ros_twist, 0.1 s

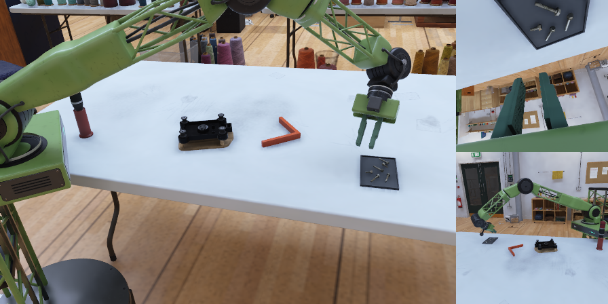R 923 -351 84, -59 -45 -67, 62 -78 -2, 22. Base. Camera 283 -1081 653, 29 80 -52, 93 -37 -7

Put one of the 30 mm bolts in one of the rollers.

twist: {linear: {x: 0.121, y: -0.131, z: -0.107}, angular: {x: -0.04, y: -0.05, z: -0.14}}
gripper: {position: 0.022}
cmd_vel: {linear: {x: 0.000, y: 0.000}, angular: {z: 0.00}}
